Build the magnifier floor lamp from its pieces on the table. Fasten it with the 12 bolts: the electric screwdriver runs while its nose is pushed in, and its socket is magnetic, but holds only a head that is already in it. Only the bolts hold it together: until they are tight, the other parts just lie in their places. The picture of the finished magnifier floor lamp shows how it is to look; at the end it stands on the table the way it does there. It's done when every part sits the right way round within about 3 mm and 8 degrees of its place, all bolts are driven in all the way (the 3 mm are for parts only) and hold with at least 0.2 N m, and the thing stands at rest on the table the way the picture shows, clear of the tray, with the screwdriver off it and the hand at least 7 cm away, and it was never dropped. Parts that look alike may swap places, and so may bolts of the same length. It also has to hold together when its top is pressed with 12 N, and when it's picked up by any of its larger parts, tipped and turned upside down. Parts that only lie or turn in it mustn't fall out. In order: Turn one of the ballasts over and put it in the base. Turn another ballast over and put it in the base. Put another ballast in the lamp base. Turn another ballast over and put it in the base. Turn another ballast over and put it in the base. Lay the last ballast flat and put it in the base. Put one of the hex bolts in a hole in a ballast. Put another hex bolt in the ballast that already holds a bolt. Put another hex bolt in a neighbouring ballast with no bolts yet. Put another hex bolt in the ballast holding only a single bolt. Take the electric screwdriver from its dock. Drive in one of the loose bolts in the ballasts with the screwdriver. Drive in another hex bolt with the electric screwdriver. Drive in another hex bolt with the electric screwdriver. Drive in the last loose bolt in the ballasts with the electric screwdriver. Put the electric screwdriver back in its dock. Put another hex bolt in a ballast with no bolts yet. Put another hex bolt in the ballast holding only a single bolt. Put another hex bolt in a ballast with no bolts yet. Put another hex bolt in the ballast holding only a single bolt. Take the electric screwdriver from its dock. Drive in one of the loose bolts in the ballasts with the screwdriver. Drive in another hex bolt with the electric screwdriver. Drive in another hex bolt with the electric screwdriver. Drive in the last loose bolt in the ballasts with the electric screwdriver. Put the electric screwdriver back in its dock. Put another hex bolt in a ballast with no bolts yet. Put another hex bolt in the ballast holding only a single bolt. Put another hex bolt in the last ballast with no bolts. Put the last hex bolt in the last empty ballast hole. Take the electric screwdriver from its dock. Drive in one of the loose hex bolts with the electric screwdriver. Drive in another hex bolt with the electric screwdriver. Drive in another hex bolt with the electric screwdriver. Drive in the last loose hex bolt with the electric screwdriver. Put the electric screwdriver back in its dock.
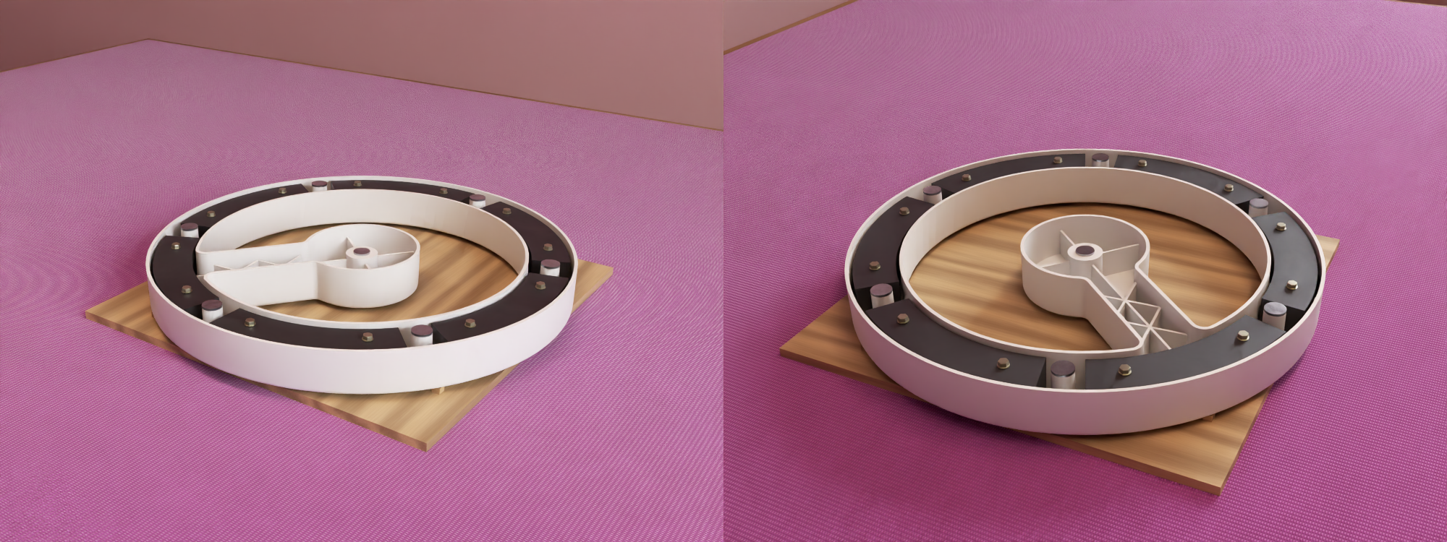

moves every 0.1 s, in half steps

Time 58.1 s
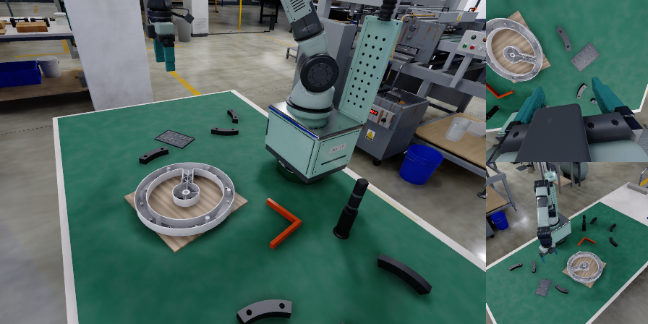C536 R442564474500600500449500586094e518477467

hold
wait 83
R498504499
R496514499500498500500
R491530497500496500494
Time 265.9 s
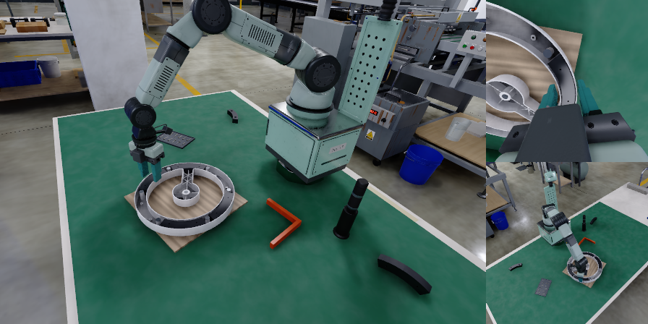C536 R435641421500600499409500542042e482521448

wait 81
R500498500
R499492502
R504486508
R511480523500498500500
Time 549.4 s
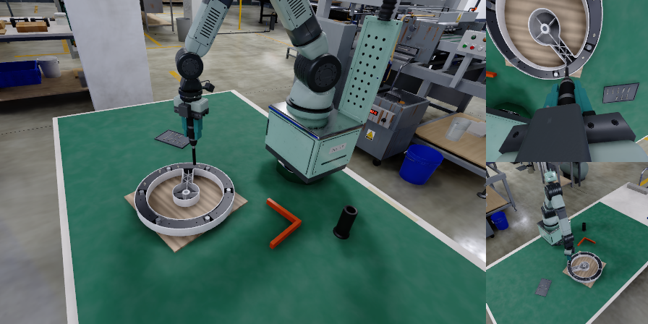C536 R467609437500600500408500539029e512483450

R443496458
R436498453
R432498452
R434500453
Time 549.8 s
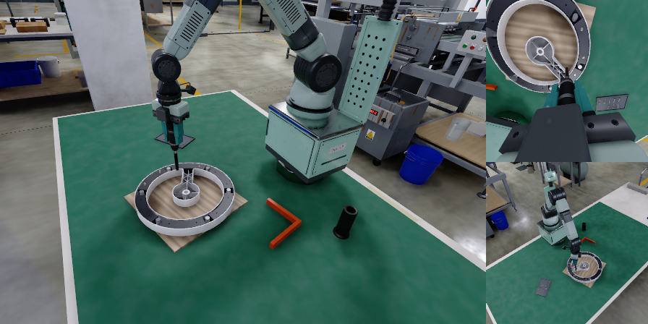C536 R453609427500600500408500539029e506489445

R436502453e471538468
R431500450
R433500450
R437500456
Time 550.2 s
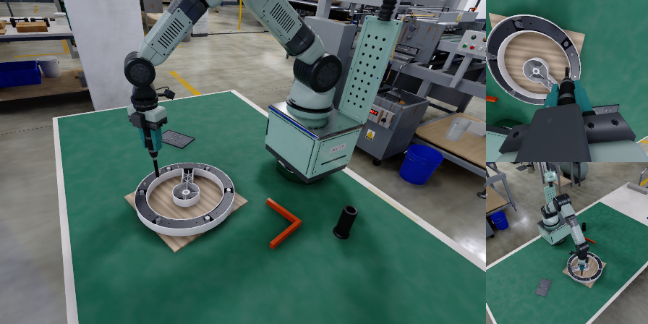C536 R439609417500600500408500539029e499497439

R447500464
R461500473
R476500483
R490498492
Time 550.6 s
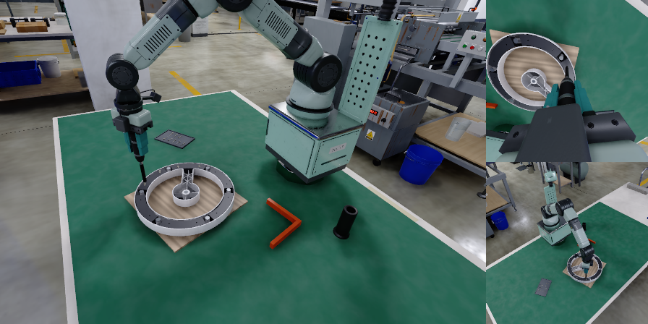C536 R432609412500600500408500539029e495504436

hold
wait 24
R500500500
R500504500
R500506500
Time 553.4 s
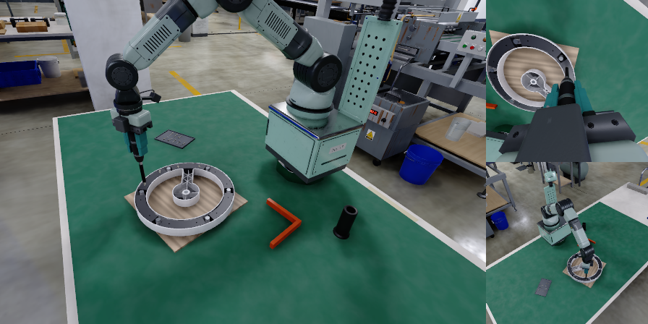C536 R432610412500600500408500539029e494505436

R501508498
R501508498
R501506498
R500506500
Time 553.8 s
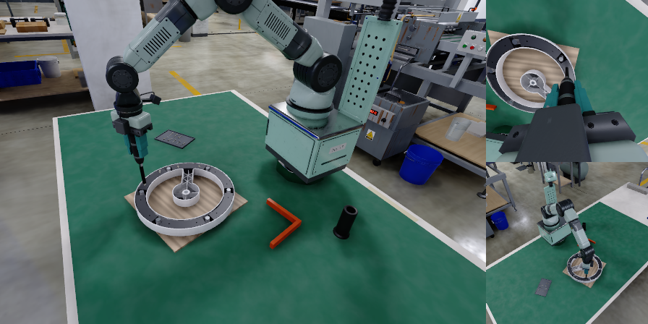C536 R432611412500600500408500539029e494505435

R500508500
hold
hold
R502506501
